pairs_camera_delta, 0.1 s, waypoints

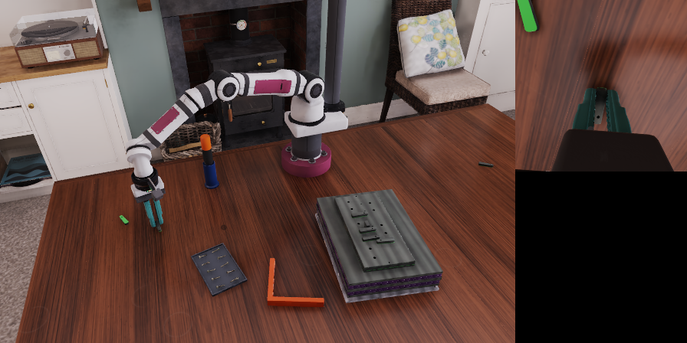R -295 144 1215, 5 81 59, 88 -31 36, 11. Camera 1604, -5 -81 -59

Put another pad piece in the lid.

position x=+28 y=-5 z=-39 rotation rx=-0.7 ry=-10.4 rz=-7.8 grip=-2
